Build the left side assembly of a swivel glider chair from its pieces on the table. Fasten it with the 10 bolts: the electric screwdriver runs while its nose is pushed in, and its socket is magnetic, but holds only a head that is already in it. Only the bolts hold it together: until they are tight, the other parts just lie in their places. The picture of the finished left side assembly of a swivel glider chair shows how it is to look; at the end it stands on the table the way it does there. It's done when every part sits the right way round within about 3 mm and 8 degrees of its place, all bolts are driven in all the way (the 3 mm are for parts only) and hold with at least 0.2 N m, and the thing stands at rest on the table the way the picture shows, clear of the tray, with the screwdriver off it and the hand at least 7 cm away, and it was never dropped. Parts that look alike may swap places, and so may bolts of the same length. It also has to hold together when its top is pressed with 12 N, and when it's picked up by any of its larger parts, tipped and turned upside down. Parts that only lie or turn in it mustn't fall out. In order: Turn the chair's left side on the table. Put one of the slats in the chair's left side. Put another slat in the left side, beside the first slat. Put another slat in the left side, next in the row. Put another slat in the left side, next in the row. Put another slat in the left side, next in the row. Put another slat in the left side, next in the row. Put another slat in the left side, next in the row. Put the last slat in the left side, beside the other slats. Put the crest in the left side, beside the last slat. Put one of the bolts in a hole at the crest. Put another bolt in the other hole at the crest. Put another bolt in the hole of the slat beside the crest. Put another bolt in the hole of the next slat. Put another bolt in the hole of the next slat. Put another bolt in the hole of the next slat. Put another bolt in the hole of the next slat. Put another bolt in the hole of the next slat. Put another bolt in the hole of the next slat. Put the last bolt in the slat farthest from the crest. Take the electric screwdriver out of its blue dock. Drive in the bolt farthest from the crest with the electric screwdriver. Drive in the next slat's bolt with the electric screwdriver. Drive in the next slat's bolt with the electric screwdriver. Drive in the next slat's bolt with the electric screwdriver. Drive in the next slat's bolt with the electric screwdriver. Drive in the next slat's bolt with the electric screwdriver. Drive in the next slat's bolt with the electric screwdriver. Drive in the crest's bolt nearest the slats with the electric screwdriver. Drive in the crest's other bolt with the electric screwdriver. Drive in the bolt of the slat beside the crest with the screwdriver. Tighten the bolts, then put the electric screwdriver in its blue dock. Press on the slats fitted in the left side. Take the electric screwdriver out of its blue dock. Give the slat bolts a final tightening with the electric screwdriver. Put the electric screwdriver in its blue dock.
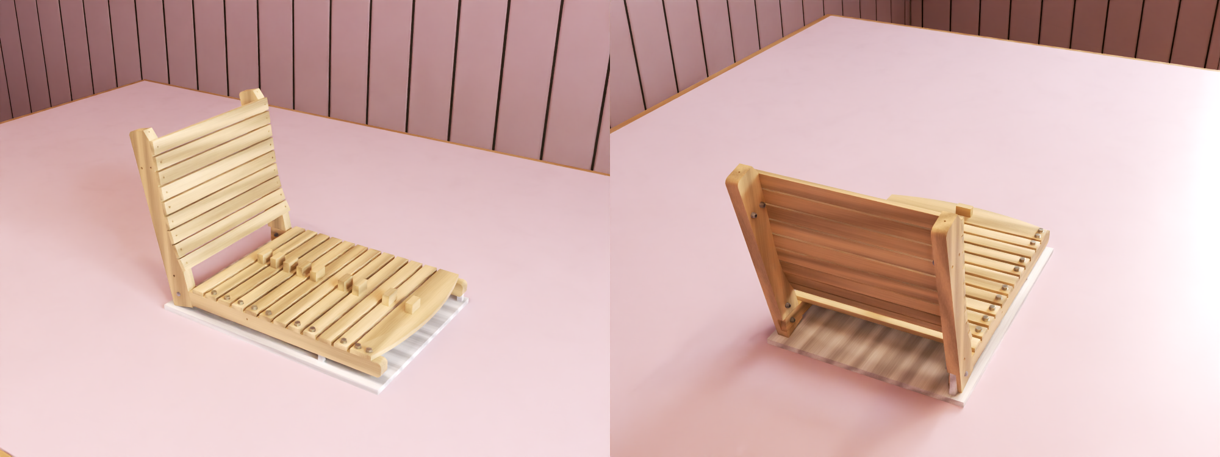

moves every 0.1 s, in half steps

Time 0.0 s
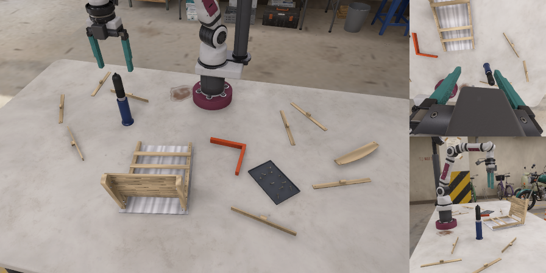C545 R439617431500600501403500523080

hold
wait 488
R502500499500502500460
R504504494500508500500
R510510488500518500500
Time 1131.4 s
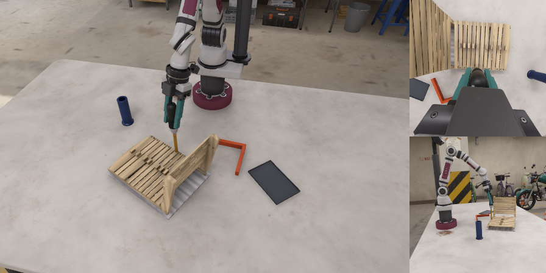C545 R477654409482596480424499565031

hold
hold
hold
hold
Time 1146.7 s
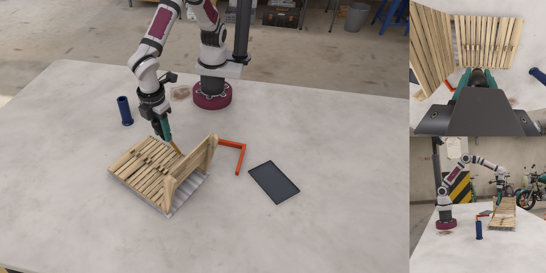C545 R472654397506599508424499565031

R508478505492500507500
R521480509485500512500
R529480514479500519500
R536484521474500523500
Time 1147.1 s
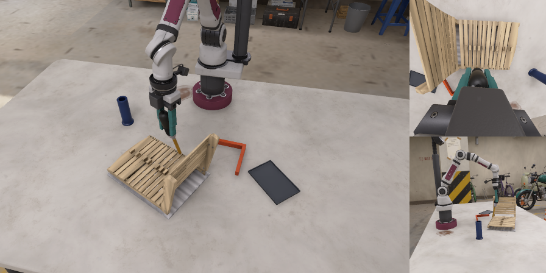C545 R476650399495600495424499565031

R538490522474500523500
R532498518479500519500
R524504512485500512500
R514506508491500505500
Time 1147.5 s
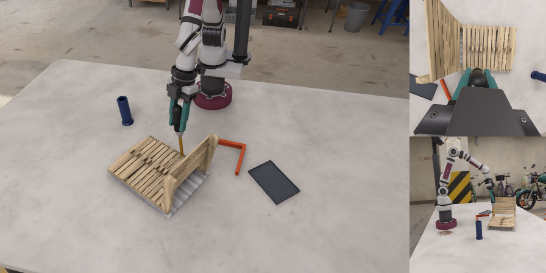C545 R483651403483597481424499565031

R506502504496500501500
hold
R500498500500500500500
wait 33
R503500501
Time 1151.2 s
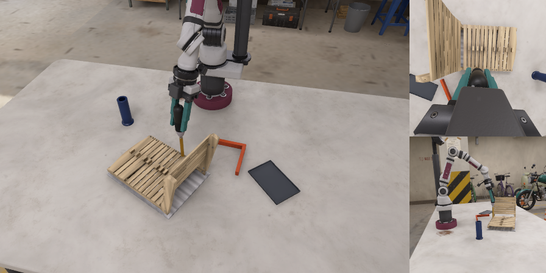C545 R483651403482596480424499565031

R505500507
R509500512
R505500509
R503502503
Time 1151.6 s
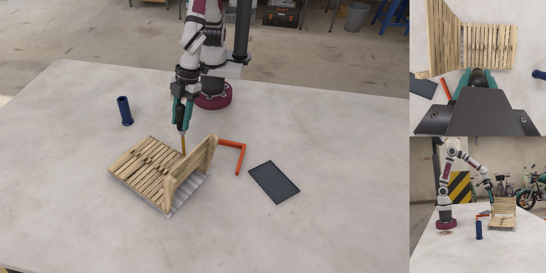C545 R484651404482596480424499565031

R500506500
R500508500
R500510500
R500510500
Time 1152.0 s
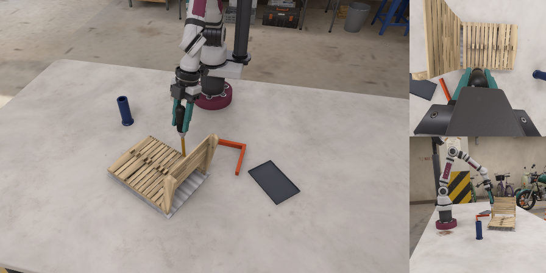C545 R484653404482596480424499565031

R500512500
hold
hold
R501506502
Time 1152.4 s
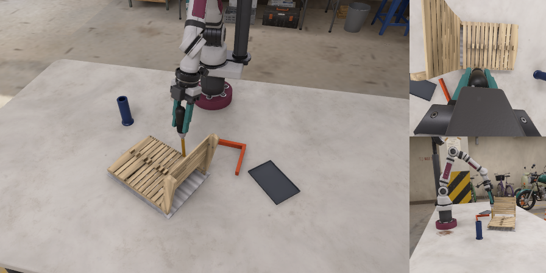C545 R484654404482596480424499565031

hold
R500508500
hold
hold
